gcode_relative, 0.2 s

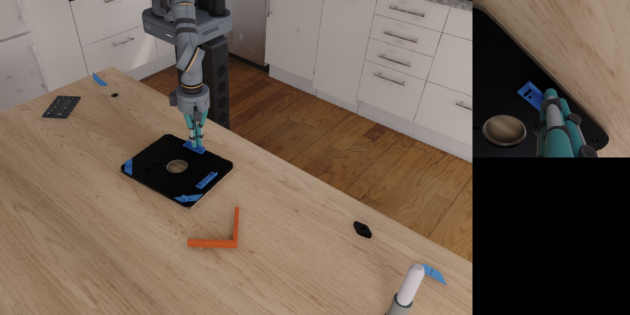R 415 516 811, 1 0 -100, -99 -13 -1, 7. Base. Camera 1128 1351 1651, -57 -52 -64, -67 74 0

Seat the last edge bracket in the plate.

G91 G1 X-0.4 Y0.4 Z-1.1 A0.0 B0.0 C0.0 S4.6
